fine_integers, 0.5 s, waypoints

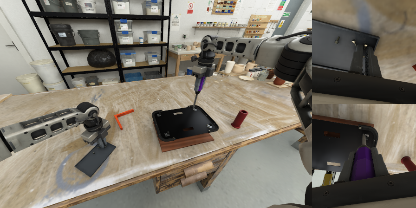R 533 -425 224, 0 1 -100, 26 -97 -1, 29. L 516 107 15, 0 0 -100, 73 -68 0, 7. Base. Head -20 35. Camera 123 -30 484, 77 -28 -57, -34 -94 0
53317,-42531,22384,-31055,-4110,-14,2863,51605,10692,1501,-28739,-12582,-1,707,0,0,0,-3505,6120

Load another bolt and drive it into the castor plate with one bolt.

53322,-42521,21880,-31060,-4118,-10,23,51661,10676,1343,-28745,-12576,-11,26,-1,-9,-3,-3491,6119
